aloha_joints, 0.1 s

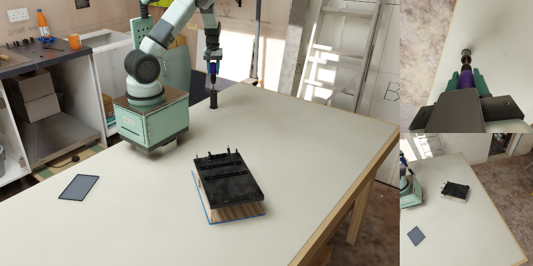R joints -71 42 32 102 -30 45 -6, -42 461 202, 0 0 -100, 82 57 0, 34. Camera 1074 -875 838, -59 64 -50, 75 66 -3
[-1.245, 0.731, 0.567, 1.781, -0.518, 0.787, -0.100, 0.36]

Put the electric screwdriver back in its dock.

[-1.271, 0.779, 0.531, 1.787, -0.552, 0.733, -0.074, 0.00]
